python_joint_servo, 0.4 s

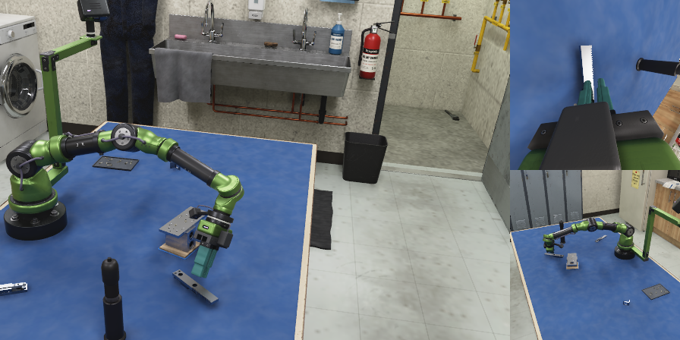R joints -3 67 -27 46 -38 92 -9, 541 -191 59, -21 -55 -81, -36 -73 58, 13. Camera 770 -1210 832, -10 90 -42, 99 14 6
arm.servo_j([-0.057, 1.175, -0.472, 0.805, -0.664, 1.611, -0.151])
arm.gripper.move(0.013)

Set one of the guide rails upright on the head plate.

arm.servo_j([0.188, 0.921, -0.234, 1.080, -0.315, 1.389, -0.257])
arm.gripper.move(0.033)
